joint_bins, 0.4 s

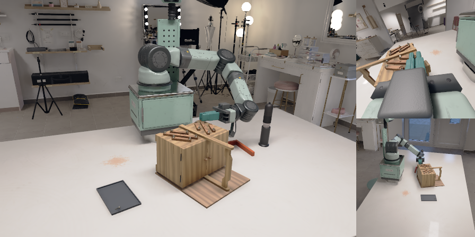R joints -98 93 -58 107 2 75 125, 280 86 185, 10 -99 4, -99 -11 -6, 6. Camera 1160 -374 549, -87 35 -35, 37 93 2

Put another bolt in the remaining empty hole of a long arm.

128 128 128 128 128 128 128 57
